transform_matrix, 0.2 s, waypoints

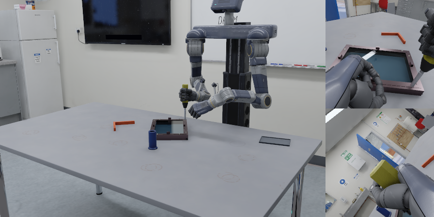R 380 -103 208, 87 46 15, 44 -88 16, 0, tips 37 65 102, 20 35 71, 6 34 71, -9 29 67, -21 29 64. L 392 -31 90, -33 -58 -74, -82 57 -8, 0, tips 18 -40 106, 19 -51 108, 6 -44 68, -10 -41 61, -22 -40 56. Base. Camera 1998 937 602, -78 -58 -24, -59 81 -2
right matrix: -0.206 0.442 0.873 0.380 0.069 -0.883 0.464 -0.103 0.976 0.156 0.151 0.208; gripper: 0.000; thumb: 0.037 0.065 0.102; index: 0.020 0.035 0.071; middle: 0.006 0.034 0.071; ring: -0.009 0.029 0.067; little: -0.021 0.029 0.064
left matrix: -0.469 -0.819 -0.332 0.392 -0.579 0.569 -0.584 -0.031 0.667 -0.081 -0.741 0.090; gripper: 0.000; thumb: 0.018 -0.040 0.106; index: 0.019 -0.051 0.108; middle: 0.006 -0.044 0.068; ring: -0.010 -0.041 0.061; little: -0.022 -0.040 0.056
base: 0.000 0.000 0.000

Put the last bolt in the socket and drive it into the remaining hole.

right matrix: -0.123 0.462 0.878 0.396 0.117 -0.872 0.475 -0.094 0.985 0.161 0.054 0.200; thumb: 0.034 0.071 0.098; index: 0.022 0.045 0.054; middle: 0.006 0.046 0.059; ring: -0.011 0.043 0.052; little: -0.022 0.041 0.045
left matrix: -0.468 -0.821 -0.328 0.392 -0.573 0.564 -0.595 -0.031 0.673 -0.091 -0.734 0.090; thumb: 0.018 -0.042 0.105; index: 0.020 -0.048 0.106; little: -0.021 -0.041 0.055
base: 0.001 0.000 0.000
